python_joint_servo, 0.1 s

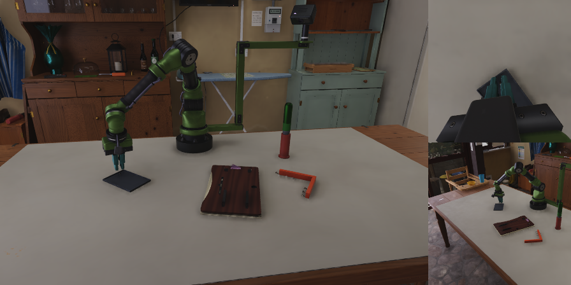R joints 6 42 -49 108 7 58 80, 242 -302 39, -23 -10 -97, -36 93 -1, 10. Camera 1257 -93 507, -92 14 -36, 15 99 0
arm.servo_j([0.104, 0.730, -0.856, 1.889, 0.128, 1.005, 1.390])
arm.gripper.move(0.010)

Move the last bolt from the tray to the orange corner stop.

arm.servo_j([0.110, 0.744, -0.846, 1.885, 0.142, 0.994, 1.391])
